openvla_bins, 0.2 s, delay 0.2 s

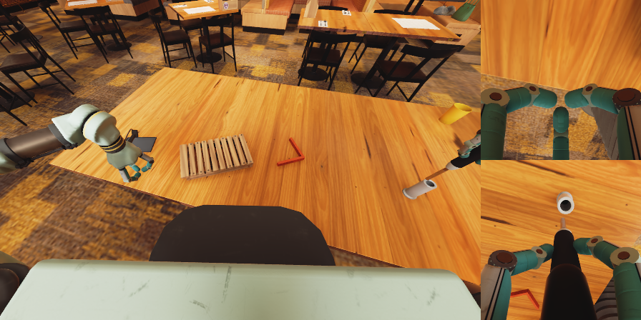R 646 -18 450, -1 58 81, -52 69 -50, 21, tips 0 -17 146, 24 11 146, -11 7 145. L -372 46 599, 0 59 81, 89 -36 26, 11, tips 0 14 132, 12 -7 132, -12 -7 132. Base. Camera 603, 0 -59 -81

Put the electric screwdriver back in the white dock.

129 128 128 128 128 128 11 128 128 128 128 128 128 128 128 128 128 128 128 128 128 128 20 128 128 128 128 128 128 128 128 128 128 128 128
